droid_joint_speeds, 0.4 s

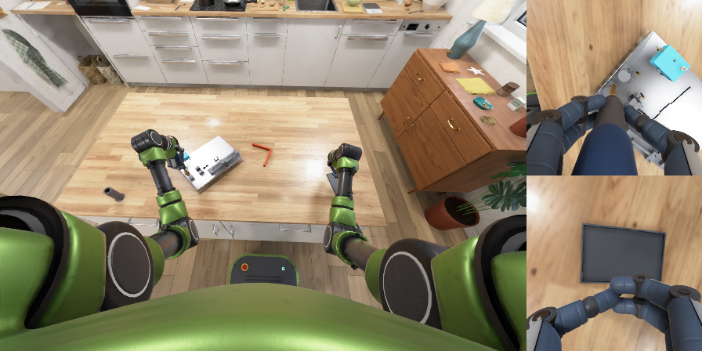R joints 13 15 86 9 -72 138, 586 -360 73, -11 -27 -96, -90 -39 21, 0, tips 0 -3 127, 12 5 130, -12 4 130. L joints 26 16 101 20 -83 149, 560 421 172, -2 2 -100, 99 -14 -2, 19, tips 0 17 144, 12 -18 146, -12 -20 146. Torso joints 647. Base. Camera 101 3 876, 50 2 -87, 4 -100 0

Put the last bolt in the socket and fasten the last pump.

[-0.07, -0.07, 0.09, -0.03, 0.06, -0.09, 1.00, 0.000, 0.000, 0.000, 0.000, 0.000, 0.000, 0.000, 0.000, 0.000, 0.00, 0.02, 0.04, 0.00, -0.05, 0.02, 0.97, 0.000, -0.002, -0.005, 0.000, 0.000, 0.000, 0.000, 0.000, 0.000, 0.000, 0.000, 0.000, 0.000]
